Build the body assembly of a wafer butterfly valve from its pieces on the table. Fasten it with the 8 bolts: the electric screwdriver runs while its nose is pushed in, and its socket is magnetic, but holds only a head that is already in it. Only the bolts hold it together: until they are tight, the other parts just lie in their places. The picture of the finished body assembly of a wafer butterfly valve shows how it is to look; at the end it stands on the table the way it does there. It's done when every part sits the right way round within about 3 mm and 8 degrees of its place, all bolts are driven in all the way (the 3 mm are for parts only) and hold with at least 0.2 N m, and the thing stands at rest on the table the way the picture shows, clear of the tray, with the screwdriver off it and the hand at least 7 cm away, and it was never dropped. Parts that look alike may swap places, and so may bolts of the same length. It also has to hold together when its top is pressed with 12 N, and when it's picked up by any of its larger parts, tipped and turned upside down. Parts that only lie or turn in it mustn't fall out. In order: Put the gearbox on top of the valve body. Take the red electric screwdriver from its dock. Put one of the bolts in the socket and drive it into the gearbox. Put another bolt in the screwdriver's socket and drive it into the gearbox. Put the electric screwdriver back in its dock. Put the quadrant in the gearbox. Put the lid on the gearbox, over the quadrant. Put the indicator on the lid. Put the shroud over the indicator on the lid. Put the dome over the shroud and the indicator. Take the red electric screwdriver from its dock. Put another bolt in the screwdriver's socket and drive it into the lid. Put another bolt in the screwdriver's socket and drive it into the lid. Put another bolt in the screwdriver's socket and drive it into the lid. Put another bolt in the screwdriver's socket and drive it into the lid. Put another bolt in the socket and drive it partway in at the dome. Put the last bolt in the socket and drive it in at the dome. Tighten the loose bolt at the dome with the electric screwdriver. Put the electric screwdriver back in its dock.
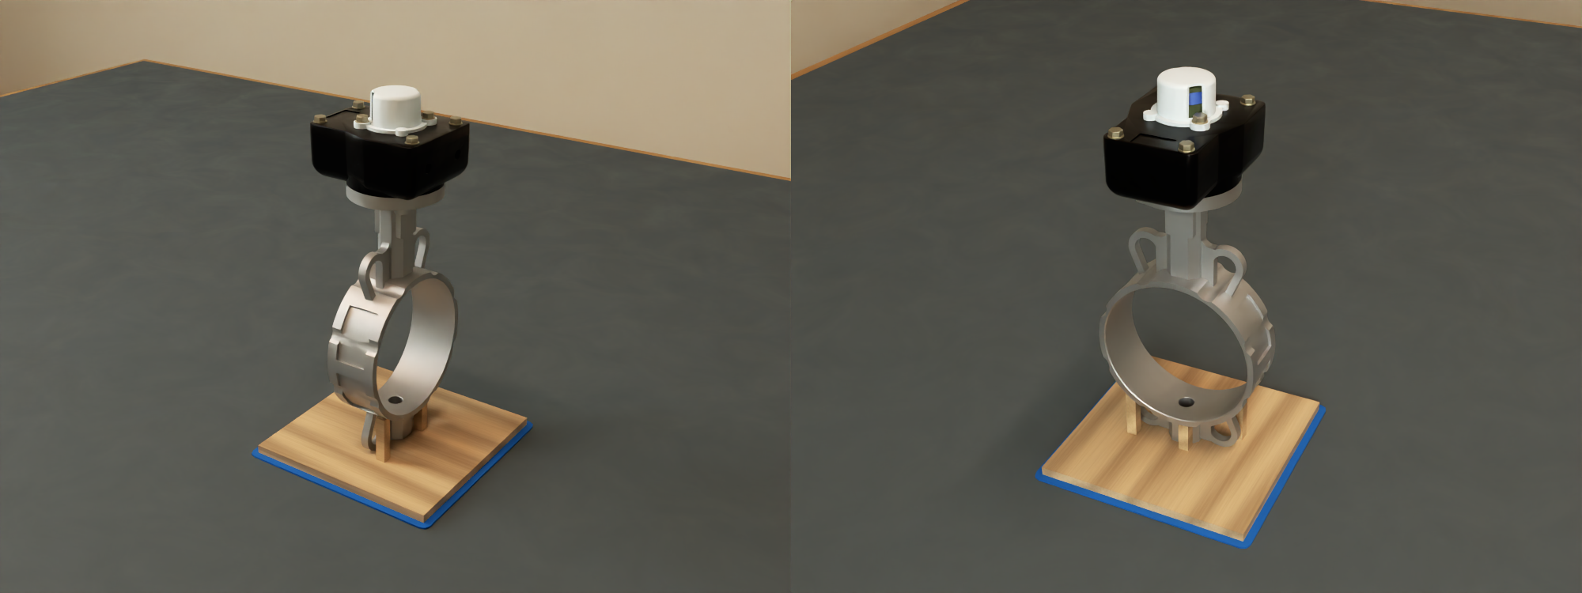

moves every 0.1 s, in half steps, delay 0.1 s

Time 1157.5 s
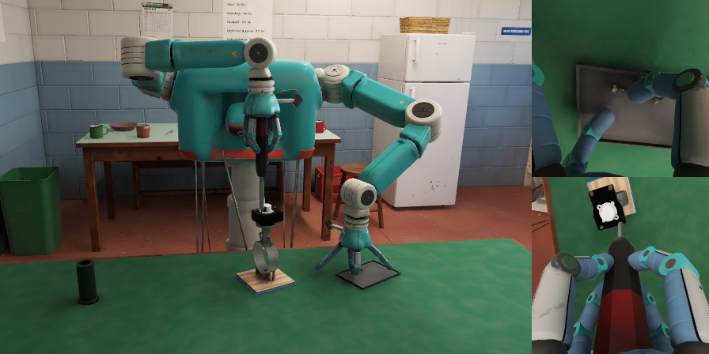C515 R497560523502600501449502414021t500483623i518500622m500518623r484500623e425510539 L558645538500600500500500600022t500517611i593500611m500483611r404500608e606551573

Ri471506481m499469478r529506481
Ri471506481m499468478r529506481
Ri471506481m499468478r529506481
Ri471506481r529506481
Ri471506481m499469479r529506481
Ri471506481m499469479r529506481
Ri471506481m499469478r529506481
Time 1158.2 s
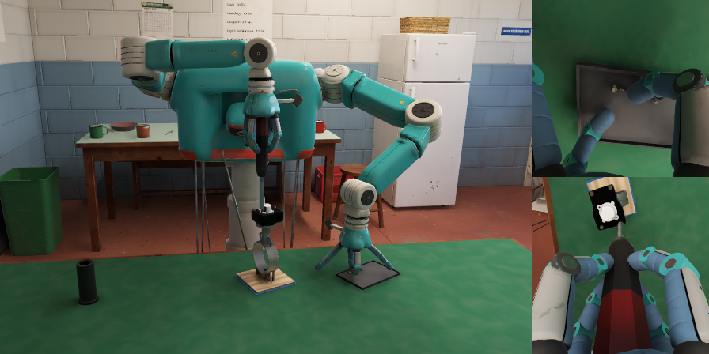C515 R497560523502600501449502414021t500483623i518500622m500518623r484500623e425510539 L558645538500600500500500600022t500517611i593500611m500483611r404500608e606551573

Ri471506481m499468478r529506481
Ri471506481m499468478r529506481
Ri471506481m499469478r529506481
Ri471506481m499469479r529506481
Ri471506481m499469479r529506481
Ri471506481m499468478r529506481
Ri471506481m499468478r529507481
Ri471506481m499468478r529507481
Ri471506481m499469479r529507481
Ri471506481m499469479r529507481
Ri471506481r529507481
Ri471506481m499468478r529507481
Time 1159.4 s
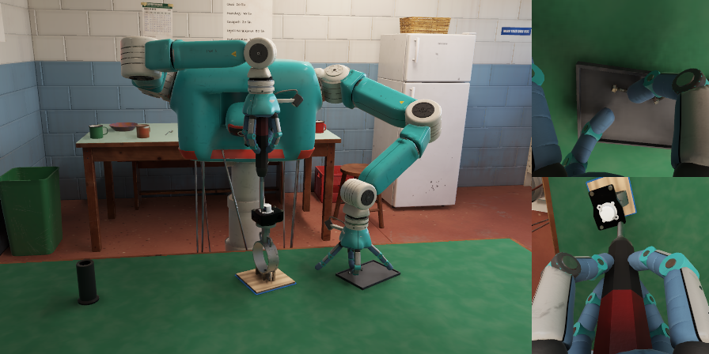C515 R497560523502600501449502414021t500483623i518500622m500518623r484500623e425510539 L558645538500600500500500600022t500517611i593500611m500483611r404500608e606551573

Ri471506481m499468478r529507481
Ri471506481r529507481
Ri471506481m499469479r529507481
Ri471506481m499469479r529507481
Ri471506481r529507481
Ri471506481m499468478r529507481
Ri471506481m499468478r529507481
Ri471506481r529507481
Ri471506481m499469479r529507481
Ri471506481m499469479r529507481
Ri471506481r529507481
Ri471506481m499468478r529507481
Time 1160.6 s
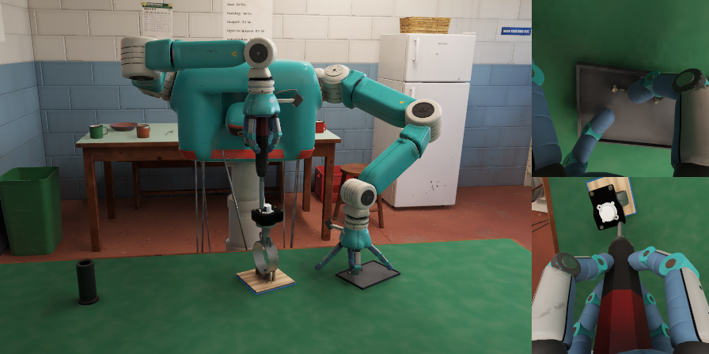C515 R497560523502600501449502414021t500483623i518500622m500518623r484500623e425510539 L558645538500600500500500600022t500517611i593500611m500483611r404500608e606551573

Ri471506481m499468478r529507481
Ri471506481r529507481
Ri471506481m499469479r529507481
Ri471506481m499469479r529507481
Ri471507481r529507481
Ri471507481m499468478r529507481
Ri471507481m499468478r529507481
Ri471507481r529507481
Ri471507481m499469479r529507481
Ri471507481m499469479r529507481
Ri471507481r529507481
Ri471507481m499468478r529507481
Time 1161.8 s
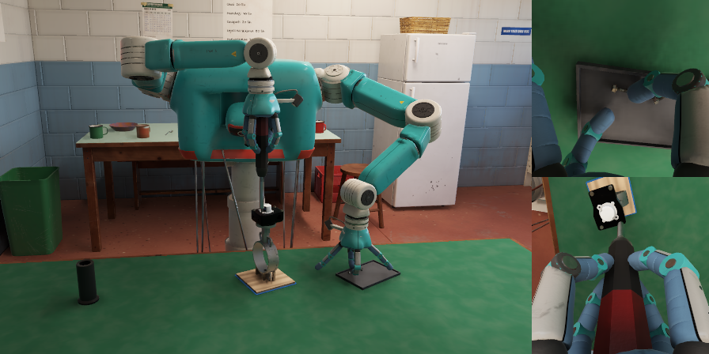C515 R497560523502600501449502414021t500483623i518500622m500518623r484500623e425510539 L558645538500600500500500600022t500517611i593500611m500483611r404500608e606551573

Ri471507481r529507481
Ri471507481r529507481
Ri471507481m499469479r529507481
Ri471507481r529507481
Ri471507481r529507481
Ri471507481m499468478r529507481
Ri471507481r529507481
Ri471507481r529507481
Ri471507481m499469479r529507481
Ri471507481r529507481
Ri471507481r529507481
Ri471507481m499468478r529507481
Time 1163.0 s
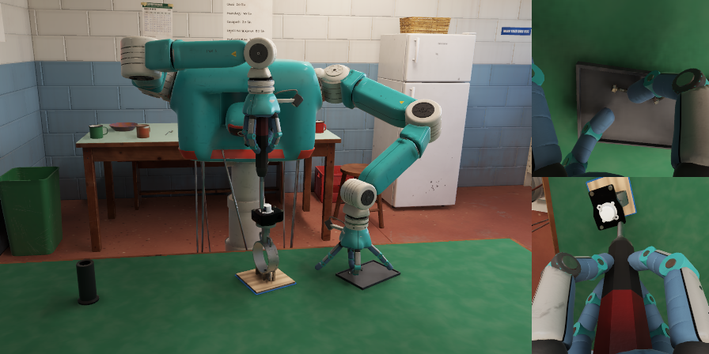C515 R497560523502600501449502414021t500483623i518500622m500518623r484500623e425510539 L558645538500600500500500600022t500517611i593500611m500483611r404500608e606551573

Ri471507481r529507481
Ri471507481r529507481
Ri471507481m499469479r529507481
Ri471507481r529507481
Ri471507481r529507481
R500496502i471507481m499468478r529507481
R500500500i471507481r529507481
R500502500i471507481r529507481
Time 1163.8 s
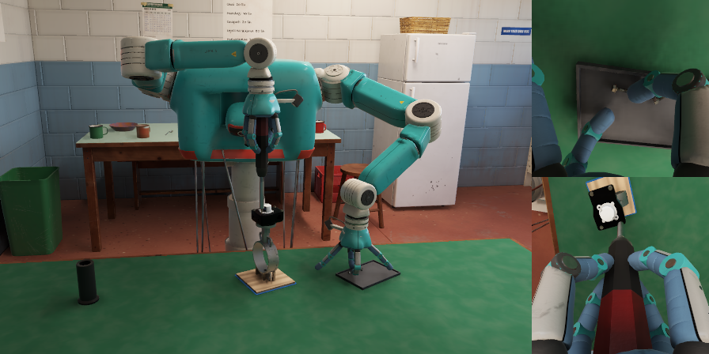C515 R497560523502600501449502414021t500483623i518500622m500518623r484500623e425511539 L558645538500600500500500600022t500517611i593500611m500483611r404500608e606551573

R500500502i471507481r529507481
R500500502i471507481m499469479r529507481
R501500504i471507481r529507481
R501500504i471507481r529507481
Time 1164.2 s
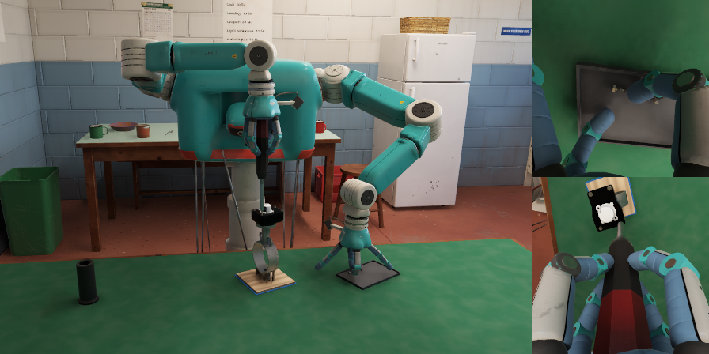C515 R497561523502600501449502414021t500483623i518500622m500518623r484500623e425511539 L558645538500600500500500600022t500517611i593500611m500483611r404500608e606551573

Ri471507481m499468478r529507481
Ri471507481r529507481 L498496502
Ri471507481r529507481
Ri471507481m499469479r529507481
Ri471507481r529507481
Ri471507481r529507481
Ri471507481m499468478r529507481
Ri471507481r529507481
Ri471507481r529507481
Ri471507481m500469479r529507481
Ri471507481r529507481
Ri471507481r529507481
Ri471507481m500468478r529507481
Ri471507481r529507481
Ri471507481r529507481
Ri471507481m500469479r529507481
Ri471507481r529507481
Ri471507481r529507481
Ri471507481m500468478r529507481
Ri471507481r529507481
Ri471507481r529507481
R500500502i471507481m500469479r529507481
R500504502i471507481r529507481
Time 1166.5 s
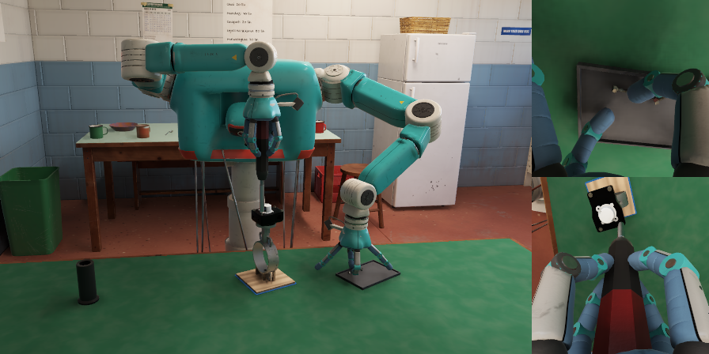C515 R497562523502600501449502414021t500483623i518500622m500518623r484500623e425512539 L558645538500600500500500600022t500517611i593500611m500483611r404500608e606551573

R500506502i471507481r529507481
R498506502i471507481m500468478r529507481
R499508504i471507481m500469479r529507481
R500508502i471507481r529507481
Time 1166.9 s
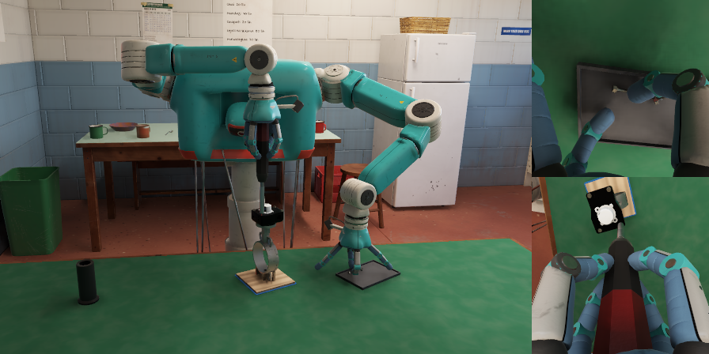C515 R497563523502600500449501414021t500483623i518500622m500518623r484500623e425512538 L558645538500600500500500600022t500517611i593500611m500483611r404500608e606551573

R500508502i471507481r529507481
R500508502i471507481r529507481
R498508502i471507481r529507481
R498510502i471507481r529507481
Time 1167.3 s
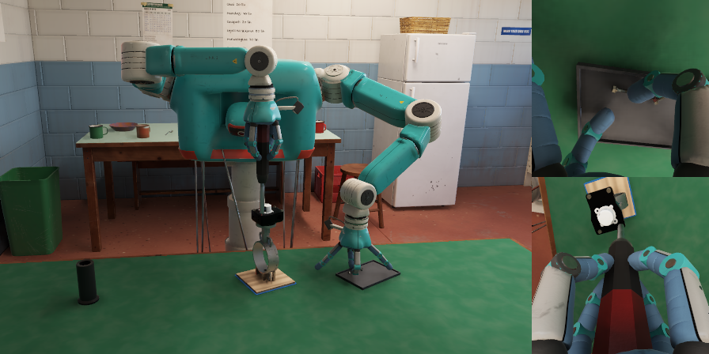C515 R498564523502600500449501414021t500483623i518500622m500518622r484500623e426513538 L558645538500600500500500600022t500517611i593500611m500483611r404500608e606551573

Ri471507481r529507481
Ri471507481r529507482
Ri471507481r529507482
Ri471507481r529507481
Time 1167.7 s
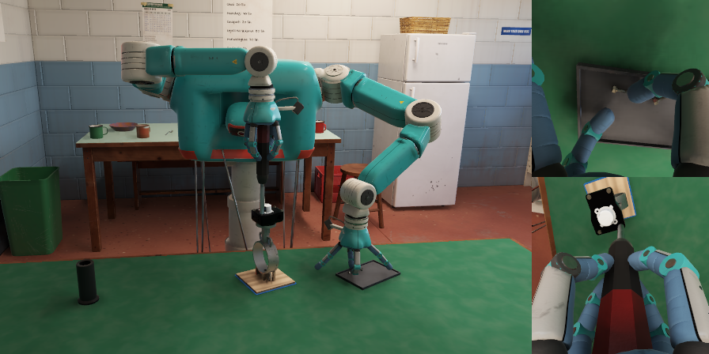C515 R498564523502600500449501414021t500483623i518500622m500518622r484500623e426513538 L558645538500600500500500600022t500517611i593500611m500483611r404500608e606551573

Ri471507481r529507481e503542493
Ri471507481r529507481
Ri471507481r529507481
Ri471507481m500470480r529507481
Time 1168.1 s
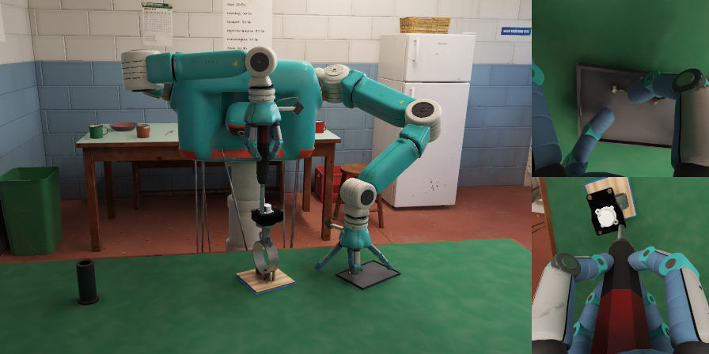C515 R497564523502600500449502414021t500483623i518500622m500517622r484500623e426518538 L558645538500600500500500600022t500517611i593500611m500483611r404500608e606551573

Ri471507481r529507481
Ri471507481r529507481
Ri471507481r529507481
Ri471507481r529507481
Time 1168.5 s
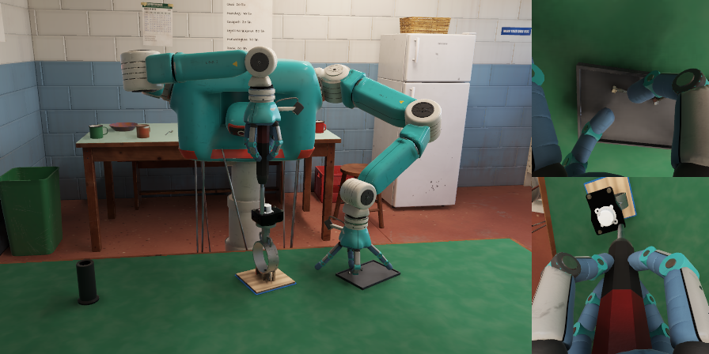C515 R497564523502600500449501414021t500483623i518500622m500518622r484500623e426518538 L558645538500600500500500600022t500517611i593500611m500483611r404500608e606551573

Ri471507481r529507481
Ri471507481r529507481
Ri471507481r529507481
Ri471507481r529507481
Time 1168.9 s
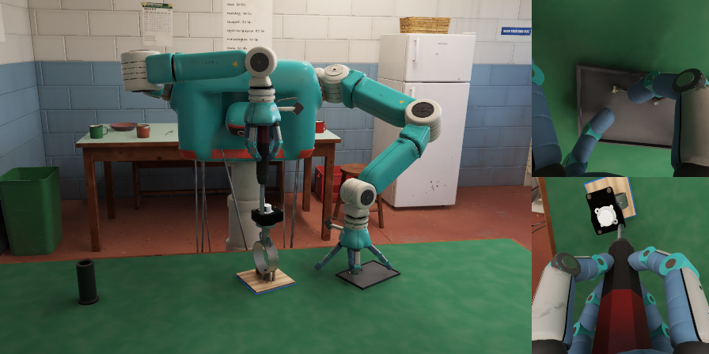C515 R497564523502600500449501414021t500483623i518500622m500518622r484500623e426518538 L558645538500600500500500600022t500517611i593500611m500483611r404500608e606551573

Ri471507481r529507481
Ri471507481r529507481
Ri471507481r529507481
Ri471507481r529507481
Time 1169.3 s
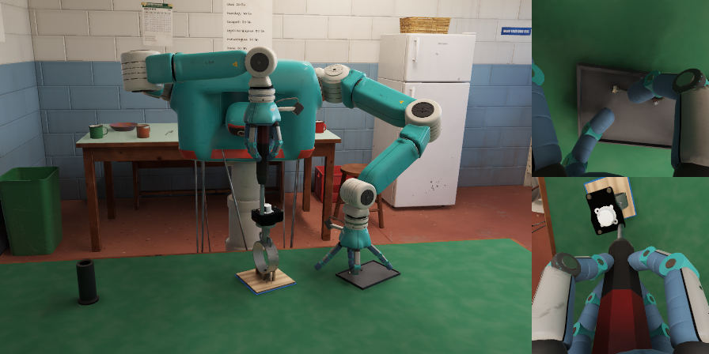C515 R497564523502600500449501414021t500483623i518500622m500518622r484500623e426518538 L558645538500600500500500600022t500517611i593500611m500483611r404500608e606551573

R498506502i471507481r529507481
Ri471507481r529507481
Ri471507481r529507481
R500506500i471507481r529507481
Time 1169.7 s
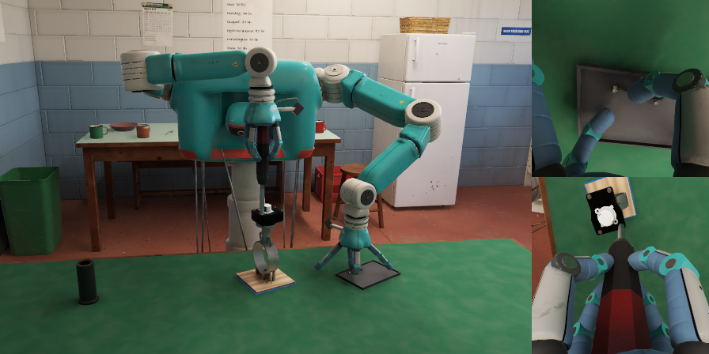C515 R497565523502600500449501414021t500483623i518500622m500518622r484500623e426518538 L558645538500600500500500600022t500517611i593500611m500483611r404500608e606551573

Ri471507481r529507481
Ri471507481r529507481
R498506502i471507481r529507481
Ri471507481r529507481
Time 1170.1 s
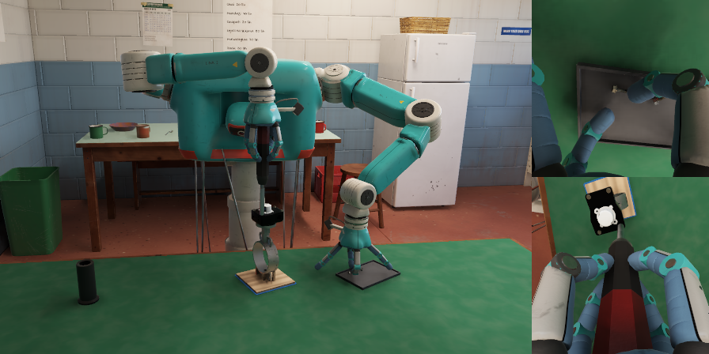C515 R498565523502600500449501414021t500483623i518500622m500518622r484500623e426518538 L558645538500600500500500600022t500517611i593500611m500483611r404500608e606551573

Ri471507481r528507481
Ri471507481r529507481
Ri471507481r529507481
R498506502i471507481r528507482
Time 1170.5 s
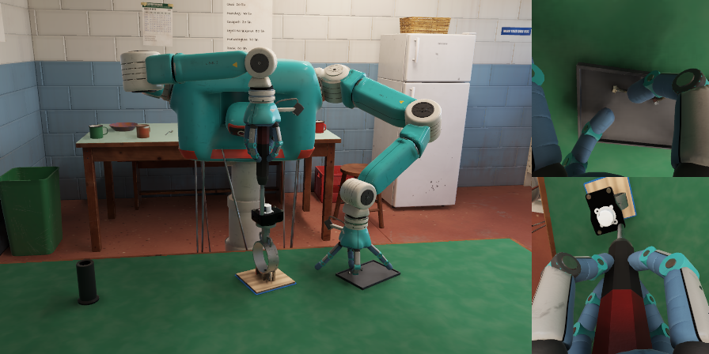C515 R497565523502600500449501414021t500483623i518500622m500518622r484500623e426518538 L558645538500600500500500600022t500517611i593500611m500483611r404500608e606551573

Ri471507481r528507482
Ri471507481r528507482
Ri471507481r528507482
R500506502i471507481r528507482
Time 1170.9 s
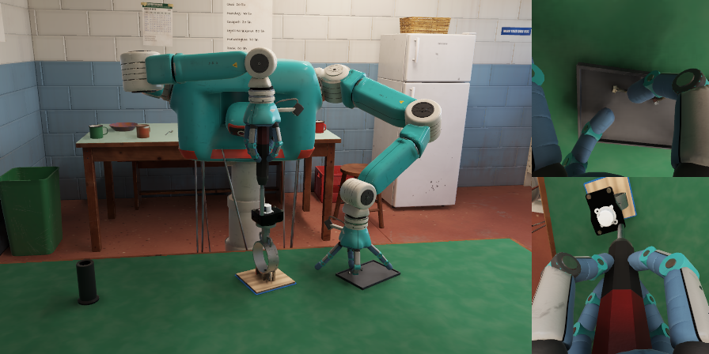C515 R497565523502600500449501414021t500483623i518500622m500518622r484500623e426518538 L558645538500600500500500600022t500517611i593500611m500483611r404500608e606551573

Ri471507481r528507482
Ri471507481r528507482
R498506502i471507481r528507482
Ri471507481r528507482
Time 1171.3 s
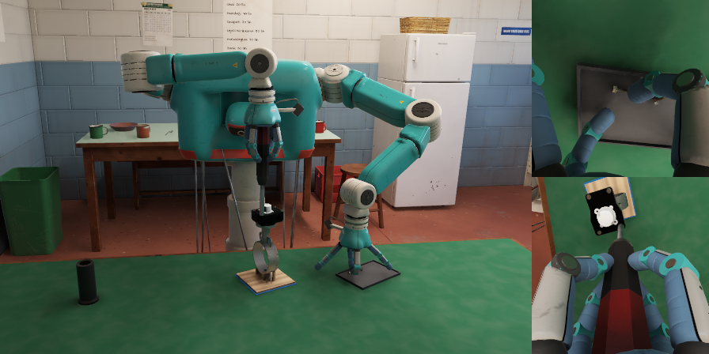C515 R498565523502600500450501414021t500483623i518500622m500518622r484500623e426518538 L558645538500600500500500600022t500517611i593500611m500483611r404500608e606551573

Ri471507481r528507482
Ri471507481r528507482
Ri471507481r528507482
Ri471507481r528507482
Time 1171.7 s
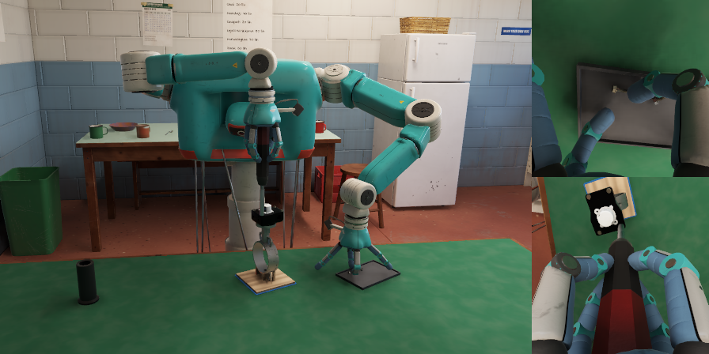C515 R497565523502600500449501414021t500483623i518500622m500518622r484500623e426518538 L558645538500600500500500600022t500517611i593500611m500483611r404500608e606551573

Ri471507481r528507482
Ri471507481r528507482
Ri471507481r528507481
Ri471507481r528507481
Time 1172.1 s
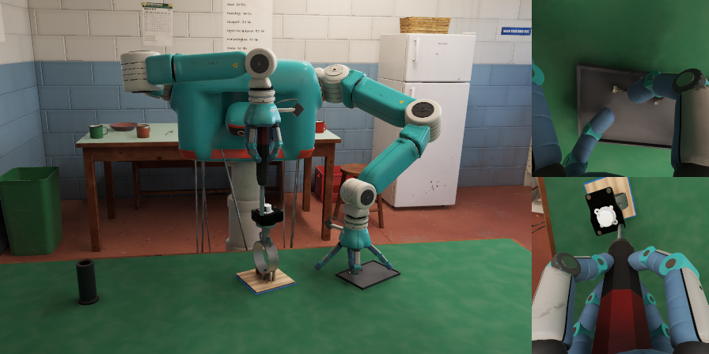C515 R497565523502600500449501414021t500483623i518500622m500518622r484500623e426518538 L558645538500600500500500600022t500517611i593500611m500483611r404500608e606551573

Ri471507481r528507482
Ri471507481r528507482
Ri471507481r528507482
Ri471507481r528507482
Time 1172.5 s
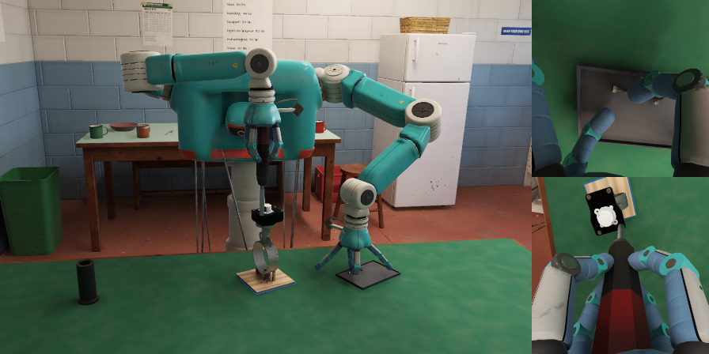C515 R497565523502600500449501414021t500483623i518500622m500518622r484500623e426518538 L558645538500600500500500600022t500517611i593500611m500483611r404500608e606551573

Ri471507481r528507482
Ri471507481r528507482
Ri471507481r528507481
Ri471507481r528507481
Ri471507481r528507482
Ri471507481r528507482
Ri471507481r528507482
Ri471507481r528507482
Ri471507481r528507482
Ri471507481r528507482
Ri471507481r528507482
Ri471507481r528507482
Ri471507481r528507482
Ri471507481r528507482
Ri471507481r528507482
Ri471507481r528507482
Ri471507481r528507482
Ri471507481r528507482
Ri471507481r528507482
Ri471507481r528507482
Ri471507481r528507482
Ri471507481r528507482
Ri471507481r528507482
Ri471507481r528507482
Ri471507481r528507482
Ri471507481r528507482
Ri471507481m500470481r528507482
Ri471507481r528507482
Ri471507481r528507482
Ri471507481r528507482
Ri471507481r528507482
Ri471507481r528507482
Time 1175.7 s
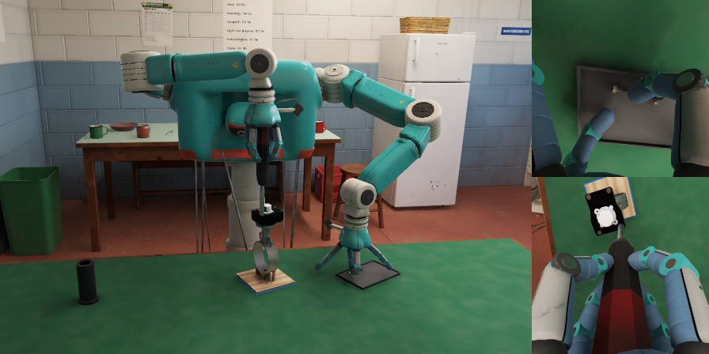C515 R497565523502600500449501414021t500483623i518500622m500518622r484500623e426518538 L558645538500600500500500600022t500517611i593500611m500483611r404500608e606551573

Ri471507481r528507482
Rt500520487i471507481r528507482
Ri471507481r528507482
Ri471507481r528507482
Rt500520488i471507481r528507482
Ri471507481r528507482
Ri471507481r528507482
Ri471507481r528507482
Ri471507481r528507482
Ri471507481r528507482
Ri471507481r528507482
Ri471507481r528507482
Ri471507481r528507482
Ri471507481r528507482
Ri471507481r528507482
Ri471507481r528507482
Ri471507481r528507482
Ri471507481r528507482
Ri471507481r528507482
Ri471507481r528507482
Ri471507481r528507482
Ri471507481r528507482
Ri471507481r528507482
Ri471507481r528507482
Ri471507481r528507482
Ri471507481r528507482
Ri471507481r528507482
Ri471507481r528507482
Ri471507481r528507482
Ri471507481r528507482
Ri471507481r528507482
Ri471507481r528507482
Ri471507481r528507482
Ri471507481r528507482
Ri471507481r528507482
Ri471507481r528507482
Ri471507481r528507482
Ri471507481r528507482
Ri471507481r528507482
Ri471507481r528507482
Ri471507481r528507482
Ri471507481r528507482
Ri471507481r528507482
Ri471507481r528507482
Ri471507481r528507482
Ri471507481r528507482
Ri471507481r528507482
Ri471507481r528507482
Ri471507481r528507482
Ri471507481r528507482
Ri471507481r528507482
Ri471507481r528507482
Ri471507481r528507482
Ri471507481r528507482
Ri471507481r528507482
Ri471507481r528507482
Ri471507481r528507482
Ri471507481r528507482
Ri471507481r528507482
Ri471507481r528507482
Ri471507481r528507482
Ri471507481r528507482
Rt500519489i471507481r528507482
Ri470507481r528507482
Ri470507481r528507482
Ri470507481r528507482
Ri470507481r528507482
Ri470507481r528507482
Ri470507481r528507482
Ri470507481r528507482
Ri470507481r528507482
Ri470507481r528507482
Ri470507481r528507482
Ri470507481r528507482
Ri470507481r528507482
Ri470507481r528507482
Ri470507481r528507482
Ri470507481r528507482
Ri470507481r528507482
Ri470507480m500470480r528507482
Ri470507480r528507482
Ri470507481r528507482
Ri470507481r528507482
Ri470507481r528507482
Ri470507480r528507482
Ri470507480r528507482
Ri470507480r528507482
Ri470507480r528507482
Ri470507480r528507482
Ri470507480r528507482
Ri470507480r528507482
Ri470507480r528507482
Ri470507480r528507482
Ri470507480r528507482
Ri470507480r528507482
Ri470507480r528507482
Ri470507480r528507482
Ri470507480r528507482
Ri470507480r528507482
Ri470507480r528507482
Ri470507480r528507482
Ri470507480r528507482
Ri470507480r528507482
Ri470507480r528507482
Ri470507480r528507482
Ri470507480r528507482
Ri470507480r528507482
Ri470507480r528507482
Ri470507480r528507482
Ri470507480r528507482
Ri470507480r528507482
Ri470507480r528507482
Ri470507480r528507482
Ri470507480r528507482
Ri470507480r528507482
Ri470507480r528507482
Ri470507480r528507482
Ri470507480r528507482
Ri470507480r528507482
Ri470507480r528507482
Ri470507480r528507482
Ri470507480r528507482
Ri470507480r528507482
Ri470507480r528507482
Ri470507480r528507482
Ri470507480r528507482
Ri470507480r528507482
Ri470507480r528507482
Ri470507480r528507482
Ri470507480r528507482
Ri470507480r528507482
Ri470507480r528507482
Ri470507480r528507482
Ri470507480r528507482
Ri470507480r528507482
Ri470507480r528507482
Ri470507480r528507482
Ri470507480r528507482
Ri470507480r528507482
Ri470507480r528507482
Ri470507480r528507482
Ri470507480r528507482
Ri470507480r528507482
Ri470507480r528507482
Ri470507480r528507482
Ri470507480r528507482 Lt500499500i503500497m500501500
Ri470507480r528507482 L502502502500502498500t500498499i503500498m500503498r501500501
Ri470507480r528507482 L502510502500506498500t500496498i501500500m500506497r503500503
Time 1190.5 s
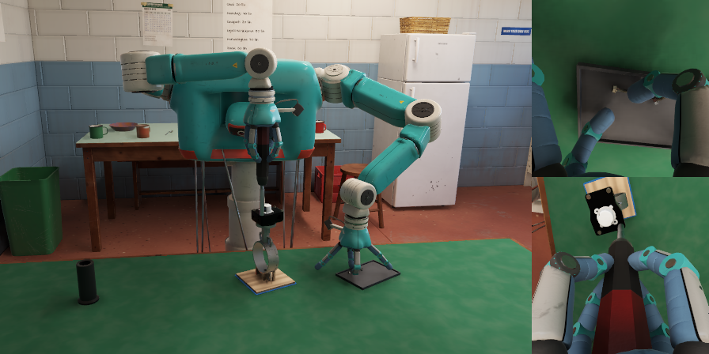C515 R497565523502600500449501414021t500483622i518500622m500518622r484500623e426518538 L558645538500600500500500600021t500517611i593500611m500483611r404500608e606551573

Ri470507480r528507482 L500512502t500499500m500501500r502500502
Ri470507480r528507482 L498510502i502500498r499500499
Ri470507480r528507482 L498506502
Ri470507480r528507482 L500502502
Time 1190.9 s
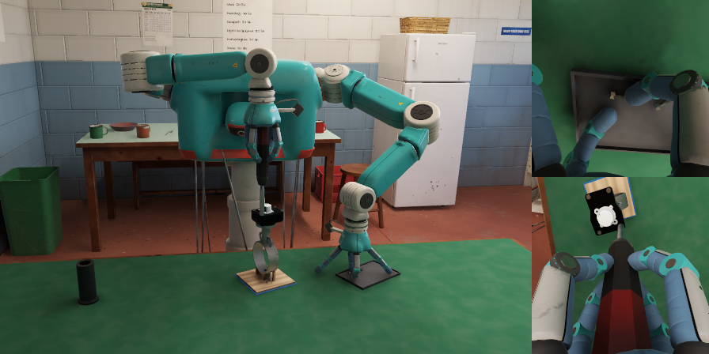C515 R497565523502600500449501414021t500483622i518500622m500518622r484500623e426518538 L558648538500600500502500600016t500515610i593500611m500486610r406500610e605552573

Ri470507480r528507482 Lt500501501i503500497r499500499
Ri470507480r528507482
Ri470507480r528507482 Lt500502502i503500497
Ri470507480r528507482 Li502500498
Ri470507480r528507482
Ri470507480r528507482
Ri470507480r528507482 Lt500503502i502500498
Ri470507480r528507482
Ri470507480r528507482
Ri470507480r528507482 Li502500498
Ri470507480r528507482 Lt500503502
Ri470507480r528507482 Lt500503503
Ri470507480r528507482 Li504500496
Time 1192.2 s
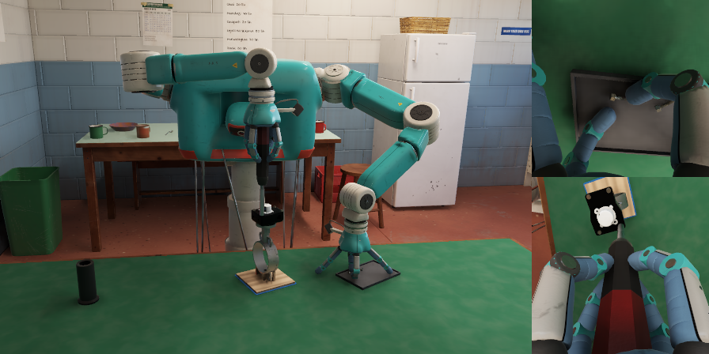C515 R497565523502600500449501414021t500483622i518500622m500518622r484500623e426518538 L558648538500600500503500600018t500516611i592500612m500485611r404500608e605552573

Ri470507480r528507482
Ri470507480r528507482
Ri470507480r528507482
Ri470507480r528507482
Ri470507480r528507482
Ri470507480r528507482 Lt500496501m500505500
Ri470507480r528507482 Lt500495500
Ri470507480r528507482 L500502502t500495500
Ri470507480r528507482 Lt500495500m500505500
Ri470507480r528507482 Lt500496500m500505500
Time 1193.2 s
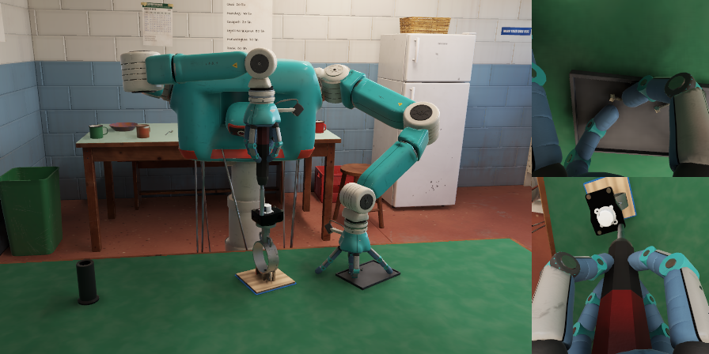C515 R497565523502600500449501414021t500483622i518500622m500518622r484500623e426518538 L558648538500600500503500600009t500511611i592500612m500489611r404500608e605552573

Ri470507480r528507482 Lt500495500
Ri470507480r528507482 Lt500495500m500505500
Ri470507480r528507482 L500500502t500496500m500505500
Ri470507480r528507482 Lt500498498i503500497m500504497r501500501
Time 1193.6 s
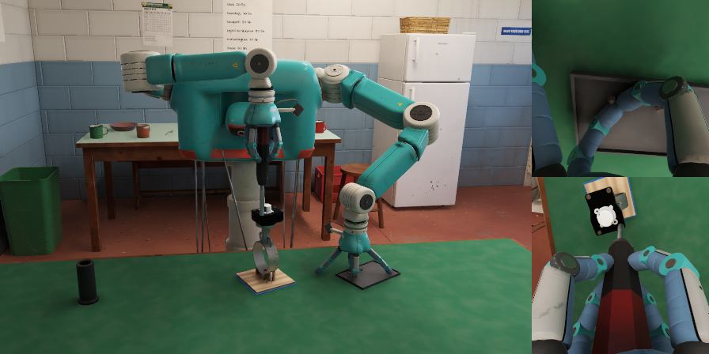C515 R497565523502600500449501414021t500483622i518500622m500518622r484500623e426518538 L558648538500600500503500600000t500505611i592500612m500494611r404500608e605552573

Ri470507480r528507482 Li502500498m500505496r504500503
Ri470507480r528507482 Li501500499r505500504
Ri470507480r528507482 Li501500500r505500504
Ri470507480r528507482 Lt500497498i501500500
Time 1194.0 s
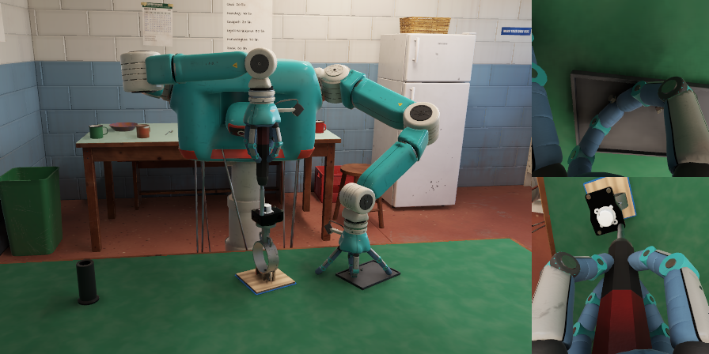C515 R497565523502600500449501414021t500483622i518500622m500518622r484500623e426518538 L558648538500600500503500600000t500506610i591500613m500494610r406500610e605552573

Ri470507480r528507482 Li499500500m500505496r504500503
Ri470507480r528507482 Lt500496497i498500501m500507495r505500504
Ri470507480r528507482 Lt500495497i498500502
Ri470507480r528507482 Lt500495496i498500501m500508494r505500504
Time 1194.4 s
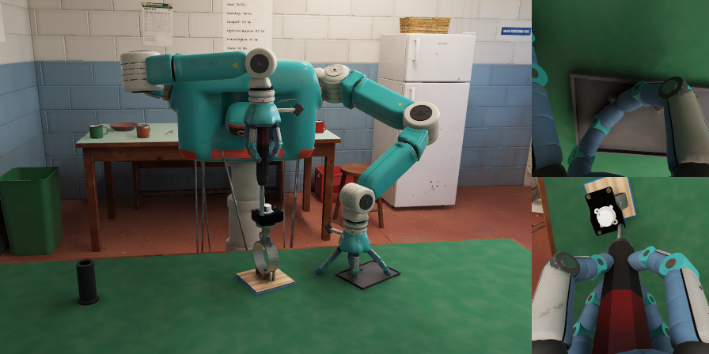C515 R497565523502600500449501414021t500483622i518500622m500518622r484500623e426518538 L558648538500600500503500600000t500506610i590500614m500494610r408500612e605552573

Ri470507480r528507482 Lt500494496i498500501m500509494
Ri470507480r528507482 Lt500494495i497500502m500510492r505500504
Ri470507480r528507482 Lt500493495i494500504m500511492
Ri470507480r528507482 L500498502m500511491r505500504
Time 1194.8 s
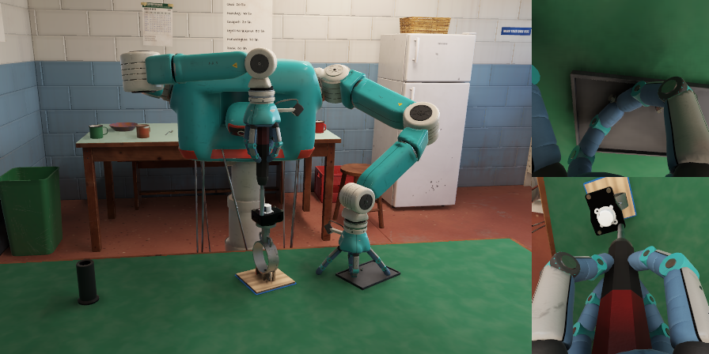C515 R497565523502600500449501414021t500483622i518500622m500518622r484500623e426518538 L558648538501600500502500600000t500506610i589500614m500494610r409500613e605552573

Ri470507480r528507482 L500492502
Ri470507480r528507482 L500486502i494500504r505500504
Rt500518490i470507480r528507482 L500480500i494500504r505500503
R498506502i470507480r528507482 L498480498i495500503
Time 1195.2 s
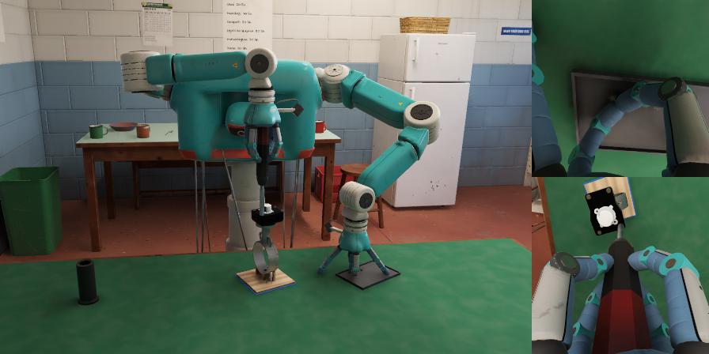C515 R497565523502600500449501414021t500483622i518500622m500518622r484500623e426518538 L558647538501600500502500600000t500505610i585500617m500494610r412500616e605552573

Ri470507480r528507482
Ri470507480r528507482 L500494502r504500502
Ri470507480r528507482 Li498500501r505500503
Ri470507480r528507482 Li498500501r506500503
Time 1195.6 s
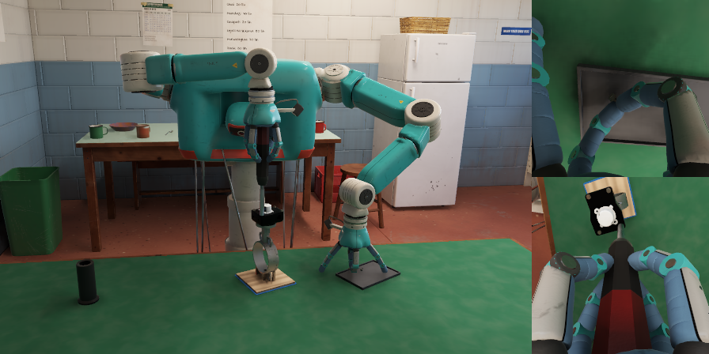C515 R497565523502600500449501414021t500483622i518500622m500518622r484500623e426518538 L558645538500600500502500600000t500505610i580500620m500494610r416500618e606550573

Ri470507480r528507482
Ri470507480r528507482
Ri470507480r528507482 Li499500501r503500501
Ri470507480r528507482
Ri470507480r528507482 Li499500500
Ri470507480r528507482 Li501500499
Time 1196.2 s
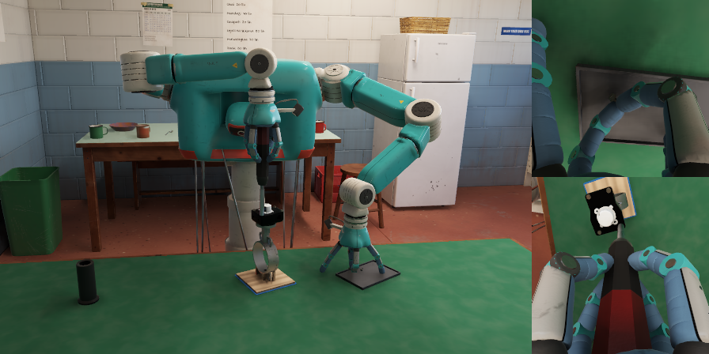C515 R497565523502600500449501414021t500483622i518500622m500518622r484500623e426518538 L558645538500600500502500600000t500505610i579500621m500494610r424500622e606550573

Ri470507480r528507482
Ri470507480r528507482 Li499500500
Ri470507480r528507482
Ri470507480r528507482
Ri470507480r528507482 Li498500501
Ri470507480r528507482
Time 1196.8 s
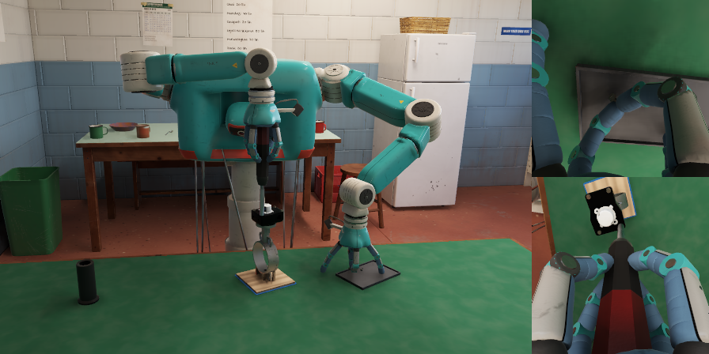C515 R497565523502600500449501414021t500483622i518500622m500518622r484500623e426518538 L558645538500600500502500600000t500505610i577500621m500494610r424500622e606550573

Ri470507480r528507482
Ri470507480r528507482
R500506502i470507480r528507482
Ri470507480r528507482
Ri470507480r528507482
Ri470507480r528507482
Ri470507480r528507482
Ri470507480r528507482
Ri470507480r528507482
Ri470507480r528507482
Ri470507480r528507482
Ri470507480r528507482
Ri470507480r528507482
Ri470507480r528507482
Ri470507480r528507482
Ri470507480r528507482
Ri470507480r528507482
Ri470507480r528507482
Ri470507480r528507482 L500500500
Ri470507480r528507482 L500506500
